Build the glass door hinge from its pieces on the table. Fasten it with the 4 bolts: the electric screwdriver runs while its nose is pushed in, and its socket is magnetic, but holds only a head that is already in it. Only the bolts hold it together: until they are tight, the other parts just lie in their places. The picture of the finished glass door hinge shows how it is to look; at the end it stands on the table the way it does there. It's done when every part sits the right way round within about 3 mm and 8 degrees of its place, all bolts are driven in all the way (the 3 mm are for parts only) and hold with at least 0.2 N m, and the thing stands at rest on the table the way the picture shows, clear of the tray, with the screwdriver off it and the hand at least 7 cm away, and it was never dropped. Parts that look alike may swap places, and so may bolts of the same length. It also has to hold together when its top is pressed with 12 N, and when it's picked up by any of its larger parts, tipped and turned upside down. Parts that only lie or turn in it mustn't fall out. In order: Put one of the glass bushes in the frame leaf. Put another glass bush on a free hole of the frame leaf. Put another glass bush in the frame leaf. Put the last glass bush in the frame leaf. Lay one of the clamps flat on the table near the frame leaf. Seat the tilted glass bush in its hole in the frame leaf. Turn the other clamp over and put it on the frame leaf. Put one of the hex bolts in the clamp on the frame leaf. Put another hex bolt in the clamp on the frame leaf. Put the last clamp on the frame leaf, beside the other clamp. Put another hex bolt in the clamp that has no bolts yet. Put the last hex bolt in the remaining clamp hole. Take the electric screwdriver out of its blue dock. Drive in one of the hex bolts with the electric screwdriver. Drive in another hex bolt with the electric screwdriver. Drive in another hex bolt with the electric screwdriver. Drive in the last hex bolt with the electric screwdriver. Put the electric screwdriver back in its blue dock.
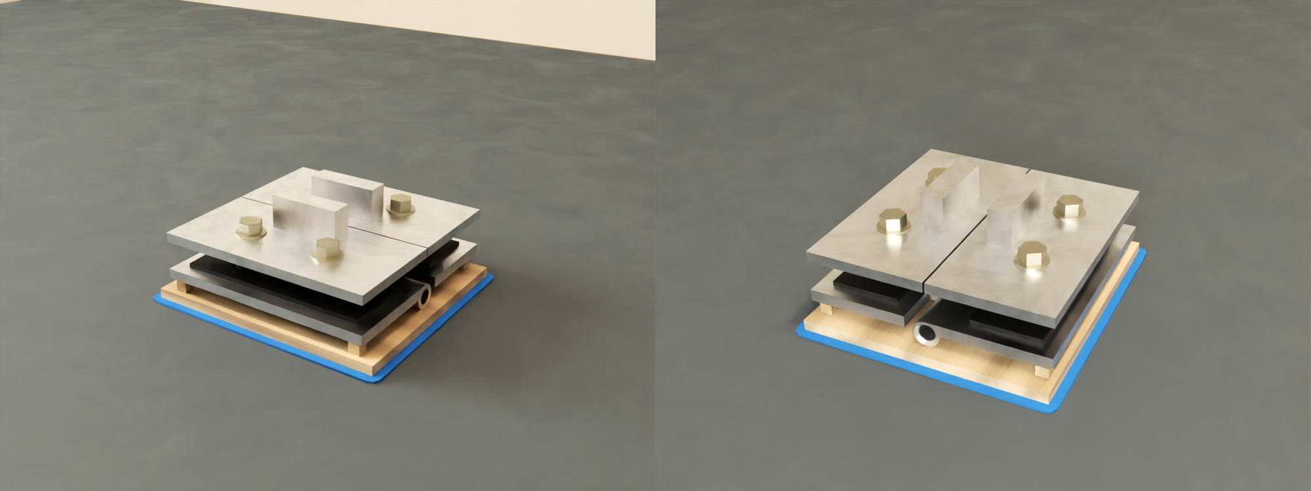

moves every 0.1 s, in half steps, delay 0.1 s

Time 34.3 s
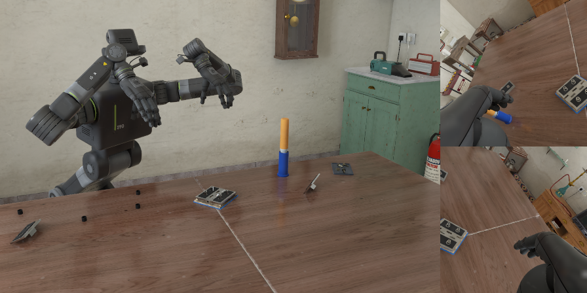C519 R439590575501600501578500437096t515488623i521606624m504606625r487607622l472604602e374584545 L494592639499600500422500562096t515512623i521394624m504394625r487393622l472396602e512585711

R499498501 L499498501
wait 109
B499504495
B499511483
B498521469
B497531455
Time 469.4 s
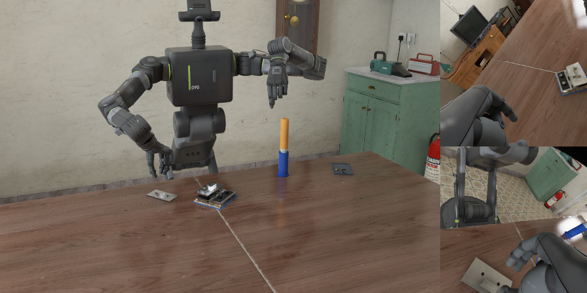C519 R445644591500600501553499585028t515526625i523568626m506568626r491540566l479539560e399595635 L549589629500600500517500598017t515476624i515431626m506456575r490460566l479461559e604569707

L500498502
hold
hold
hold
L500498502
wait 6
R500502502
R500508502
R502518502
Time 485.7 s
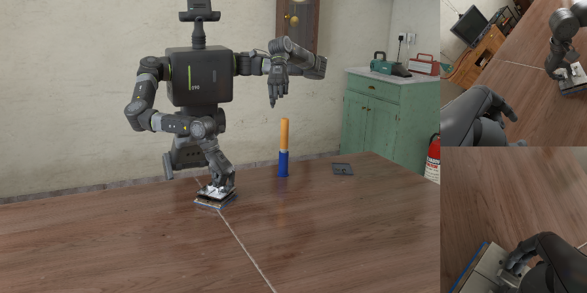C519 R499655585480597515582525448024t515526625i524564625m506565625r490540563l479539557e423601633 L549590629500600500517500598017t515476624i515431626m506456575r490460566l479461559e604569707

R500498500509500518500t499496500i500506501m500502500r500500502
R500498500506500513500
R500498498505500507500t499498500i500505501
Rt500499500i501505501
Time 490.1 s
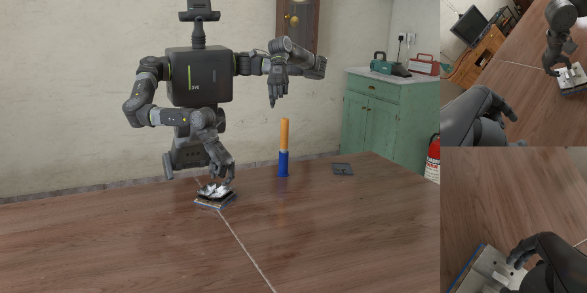C519 R498648586478596515581527448033t514523625i524571626m506571625r490540566l478539560e422597632 L549589629500600500517500598017t515476624i515431626m506456574r490460566l479461559e604569707

R495512503511500520500
R496514501506500511500
R498514502
R498512502
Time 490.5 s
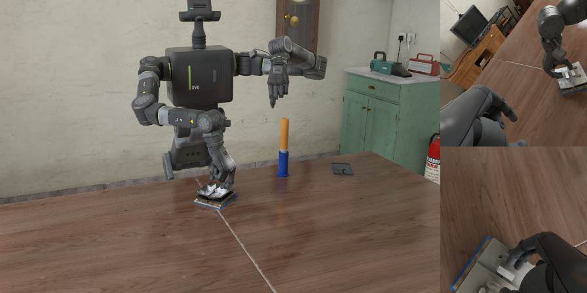C519 R497651586467592523578540451033t514523625i524571626m506571625r490540566l478539560e431595631 L549590629500600500517500598017t515476624i515431626m506456574r490460566l479461559e604569707

R498510502
R498508502
R500508502
R498506502
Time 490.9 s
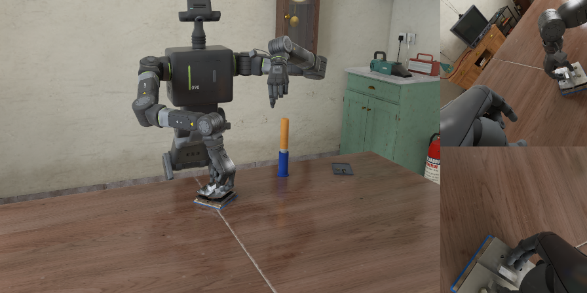C519 R497653586467592522578540451033t514523625i524571626m506571625r490540566l478539560e431596632 L549589629500600500517500598017t515476624i515431626m506456574r490460566l479461559e604569707

R498504500
R498502498
R500502498i500502500
R502500498
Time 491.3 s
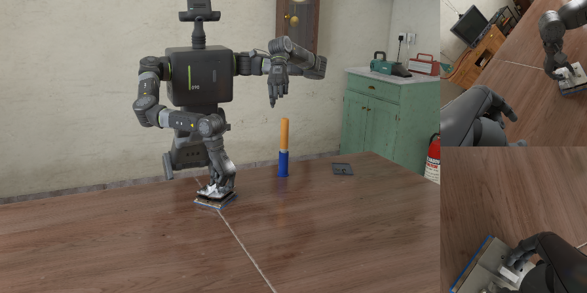C519 R498654586467592522578539451032t514523625i524569626m506571625r490540566l478539560e432596632 L549589629500600500517500598017t515476624i515431626m506456574r490460566l479461559e604569707

R502498498i500503500
R504498499i500504500
R504498499i500504500m500502501
R504496499i500504500
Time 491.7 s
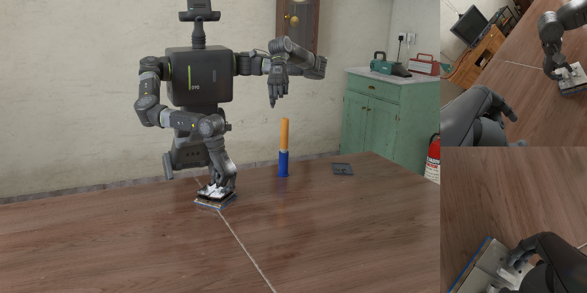C519 R498654586467592522578540451032t514523625i523570625m506570625r490540566l478539560e433596632 L549590629500600500517500598017t515476624i515431626m506456574r490460566l479461559e604569707

R502494500m500501500
hold
R500492502i500499501
R498490500i500498500
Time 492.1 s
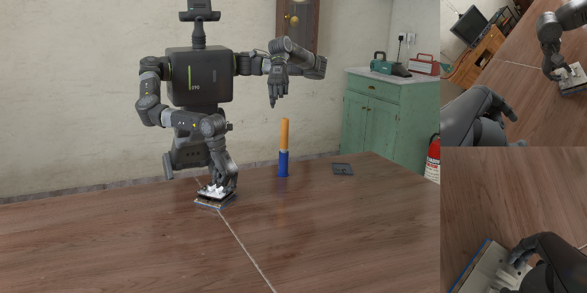C519 R499653585467592522578540451035t514523625i523573625m506572625r490540566l478539560e434596632 L549590629500600500517500598017t515476624i515431626m506456574r490460566l479461559e604569707

R498486500
R498484502498500498500t501501500
R498480502493500491500t501503500m500499500
R496480501488500484500t501507499i500497500m500497499r500500499l500500499
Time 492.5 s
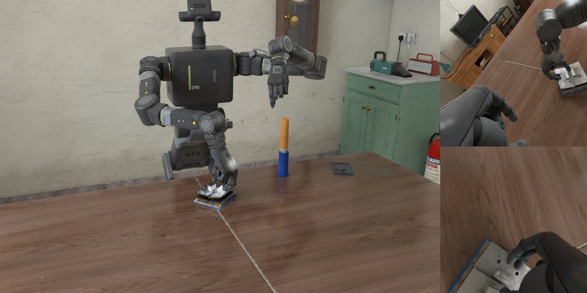C519 R499651585468592522578538451033t515523625i523571625m506572625r490540566l478539560e434595631 L549590629500600500517500598017t515476624i515431626m506456574r490460566l479461559e604569707

R493478503485500477500t501511497i500495499m500495498r500500497l501500497
R493478505484500473500t501511497i500494499m500494498
R493480505486500474500t499495501i500501501m500500501r500500501l500500501
R493486505489500480500i500503501
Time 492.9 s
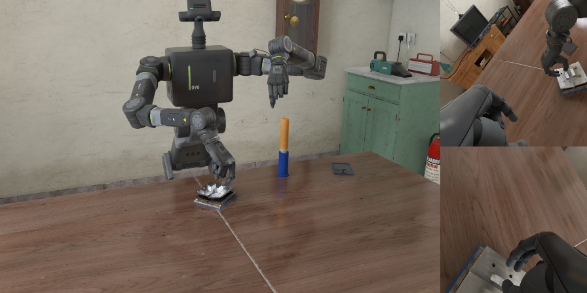C519 R499647585486598510583517447018t516533622i523566625m506566624r490540564l479539557e420599632 L549589629500600500517500598017t515476624i515431626m506456574r490460566l479461559e604569707

R497490504494500487500
Rr500500501
Rm500501500
hold
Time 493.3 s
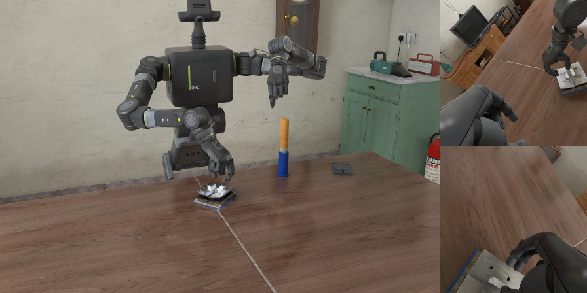C519 R499646585492599507584511447030t515524625i523569625m506569625r490540566l479539559e416600633 L549589629500600500517500598017t515476624i515431626m506456574r490460566l479461559e604569707

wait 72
Rt501496501i500505502m500496498
Rt500485502i498517503m499483487
Rt500474500i494528500m499474467
Rt500470498i494528497m500481461
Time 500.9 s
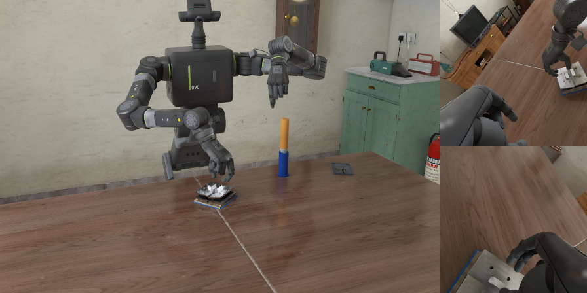C519 R499646585491599508584511447035t515519626i523576628m506563621r490540566l479539559e416600633 L549589629500600500517500598017t515476624i515431626m506456574r490460566l479461559e604569707

Rt500477497i494519496m501492466
Rm501498484
Rm500498493
Rm500500496
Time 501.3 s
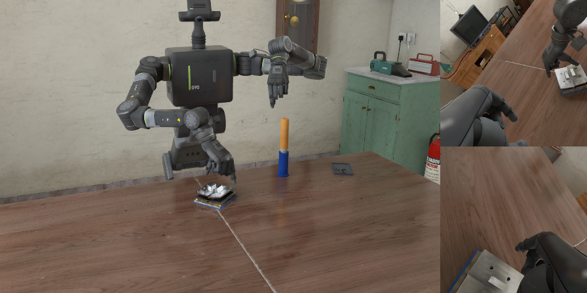C519 R499646585491599508584511447070t515489623i516604624m506543578r490540566l479539559e416600633 L549589629500600500517500598017t515476624i515431626m506456574r490460566l479461559e604569707

hold
Rt500503501i499499500
R498498500500504500500t500511501i499494501
R496498499500510498500t500516502i500489501
